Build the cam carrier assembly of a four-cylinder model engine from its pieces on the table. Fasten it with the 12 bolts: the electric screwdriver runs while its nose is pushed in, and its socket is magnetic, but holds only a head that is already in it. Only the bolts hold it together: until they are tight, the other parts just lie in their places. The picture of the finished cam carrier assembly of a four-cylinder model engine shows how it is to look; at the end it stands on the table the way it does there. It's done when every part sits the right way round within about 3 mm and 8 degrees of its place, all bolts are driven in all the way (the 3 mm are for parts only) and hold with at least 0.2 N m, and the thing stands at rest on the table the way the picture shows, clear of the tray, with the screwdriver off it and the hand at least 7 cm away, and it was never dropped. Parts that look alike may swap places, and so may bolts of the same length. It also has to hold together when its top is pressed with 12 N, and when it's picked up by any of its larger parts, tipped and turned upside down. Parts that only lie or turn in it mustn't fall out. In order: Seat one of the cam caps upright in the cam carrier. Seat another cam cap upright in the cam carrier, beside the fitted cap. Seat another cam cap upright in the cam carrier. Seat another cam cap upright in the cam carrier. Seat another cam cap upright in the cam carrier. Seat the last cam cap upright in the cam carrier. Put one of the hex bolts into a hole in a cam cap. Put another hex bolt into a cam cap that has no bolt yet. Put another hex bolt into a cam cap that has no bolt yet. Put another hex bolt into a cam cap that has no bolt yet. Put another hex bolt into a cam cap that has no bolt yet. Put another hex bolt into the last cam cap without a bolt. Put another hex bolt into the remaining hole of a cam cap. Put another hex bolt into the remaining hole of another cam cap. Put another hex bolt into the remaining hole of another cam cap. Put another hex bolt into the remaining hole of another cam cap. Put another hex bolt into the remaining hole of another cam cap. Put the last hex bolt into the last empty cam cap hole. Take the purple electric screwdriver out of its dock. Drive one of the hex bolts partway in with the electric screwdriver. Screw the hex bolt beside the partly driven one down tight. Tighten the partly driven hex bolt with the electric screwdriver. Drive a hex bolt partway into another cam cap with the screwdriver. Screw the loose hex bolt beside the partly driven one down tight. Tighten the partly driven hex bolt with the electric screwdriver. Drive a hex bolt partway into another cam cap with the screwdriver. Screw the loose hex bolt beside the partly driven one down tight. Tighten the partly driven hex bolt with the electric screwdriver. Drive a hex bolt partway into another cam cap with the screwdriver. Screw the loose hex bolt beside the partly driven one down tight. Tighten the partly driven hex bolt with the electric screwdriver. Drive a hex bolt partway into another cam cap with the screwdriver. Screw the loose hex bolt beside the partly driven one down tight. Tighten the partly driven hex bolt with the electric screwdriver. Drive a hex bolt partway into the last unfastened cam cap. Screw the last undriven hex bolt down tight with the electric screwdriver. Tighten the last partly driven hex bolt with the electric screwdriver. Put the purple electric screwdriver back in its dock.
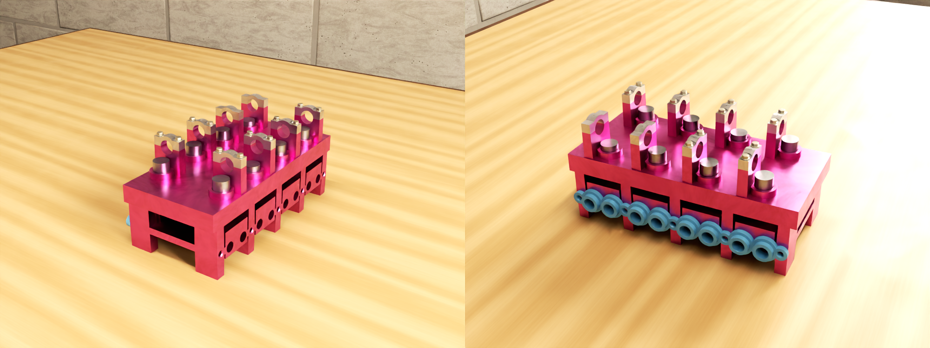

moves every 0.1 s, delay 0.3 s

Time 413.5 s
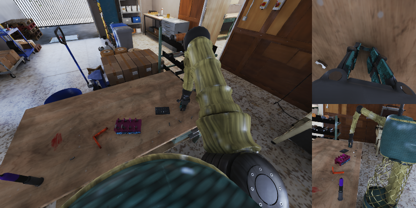C546 R573705430500600500498500600030e550537386 E473547

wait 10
R499499500
R499496500
R497493499500499500500
R492488497500496500500
R485485495500491500500
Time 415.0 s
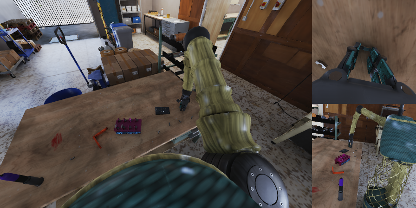C546 R572704430500600500498500600030e549537385 E473547

R474483493500485500500
R464483492500480500500
R455483489500474500500
R450484487500470500500
R448484485500469500500
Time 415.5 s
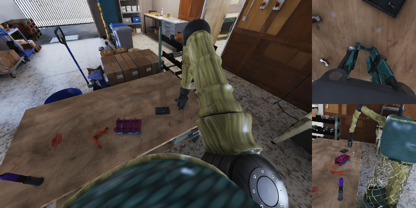C546 R562697427500600500477500597030e544528383 E473547

R447484485500469500500
R447484485500469500500
R447484486500469500500
R447484485499469500500
R446484485499469500500
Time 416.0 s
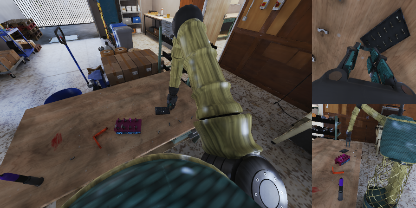C546 R534688420500600500428500569030e531518377 E473547

R445483485500469500500
R444484485500469500500
R445485484499469500500
R444485483499469501500
R445484482500469501500
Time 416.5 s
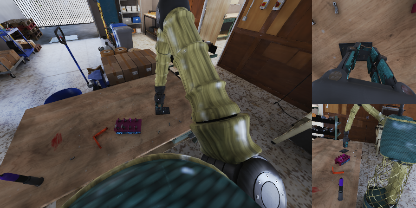C546 R505680412501600500402500518030e514510369 E473547

R447484482500469500500
R446483483500469500500
R446484483500469500500
R446486481499469501500
R446488480499469501500
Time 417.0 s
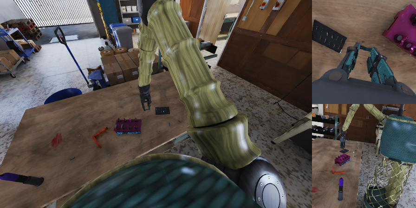C546 R476671403501600500408501461030e501504359 E473547

R446492479500469501500
R447496478500470500500
R447501479500470500500
R446505480500469500500
R448507481500470501500
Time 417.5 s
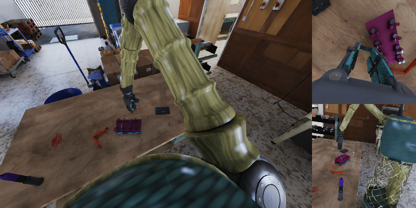C546 R447666392500600500445500417030e491503353 E473547

R453507482500473501500
R463507485500479501500
R473507489500485500500
R485505494500491500500
R494504497499496501500
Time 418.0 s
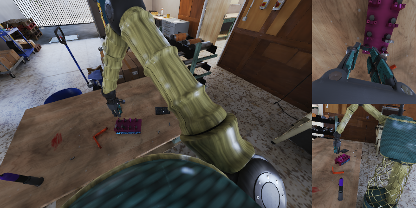C546 R421669382500600500493500400030e480511351 E473547

R498502499
hold
hold
hold
hold
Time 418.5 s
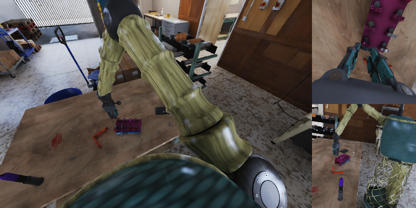C546 R417671380500600499501499400030e479514352 E473547

hold
hold
hold
hold
hold
hold
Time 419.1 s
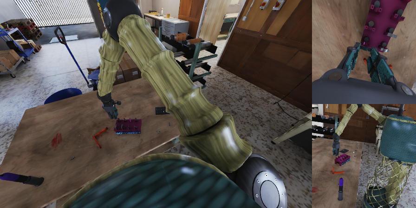C546 R417671381500600499501499400030e479514352 E473547

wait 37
R500504500501499500500
R499513500
R499516499
R500510499
hold
hold
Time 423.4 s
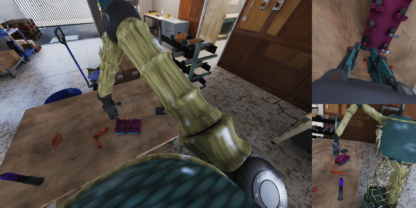C546 R417676381500600500502500400030e477517352 E473547

hold
hold
hold
hold
hold
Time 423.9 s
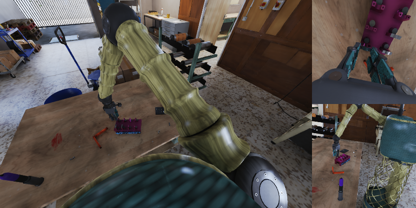C546 R417676380500600500502500400030e477518352 E473547

hold
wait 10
R500501500
R500503500
R499505499
R499506499
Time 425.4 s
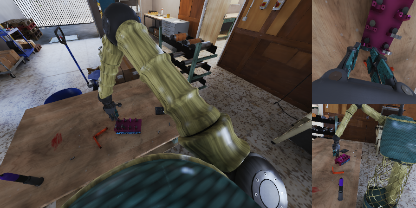C546 R417676381500600500502500400030e477518352 E473547

R500506500
R500505500
R500504500
R501503500
R501502500
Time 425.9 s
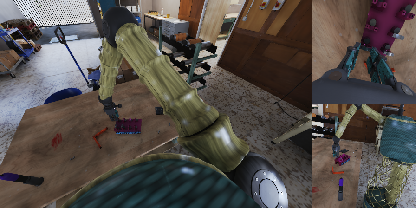C546 R417679380500600500502500400030e475520353 E473547

R500502500
hold
R499501500
hold
hold
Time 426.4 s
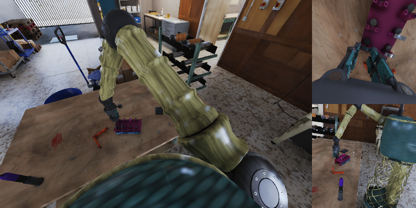C546 R417681380500600500502500400030e475521353 E473547

R501500499
R501501500
R500501500
R500500500
hold
hold
